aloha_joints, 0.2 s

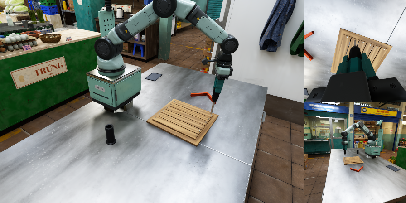R joints -14 48 7 76 -7 57 -4, 558 148 224, -1 -1 -100, 44 -90 0, 32. Camera 711 -725 649, -45 72 -53, 84 54 2
[-0.237, 0.844, 0.125, 1.320, -0.116, 0.994, -0.071, 0.34]

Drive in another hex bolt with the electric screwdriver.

[-0.237, 0.842, 0.125, 1.319, -0.116, 0.996, -0.071, 0.23]
